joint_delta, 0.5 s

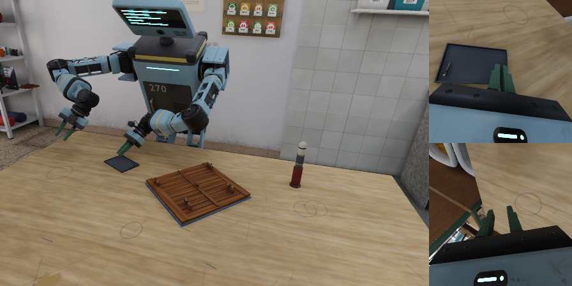R joints 104 58 -101 123 -141 93 -133, 492 -352 135, 46 -45 -77, -24 77 -59, 28. L joints 87 1 -116 107 0 -75 -82, 377 -139 31, 67 -46 -59, -56 -83 1, 5. Torso joints 435. Base. Camera 1441 574 646, -89 -20 -41, -24 97 4

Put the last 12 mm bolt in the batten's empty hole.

R498499499498499498501500 L493623558581523531598495 T501 B500500500
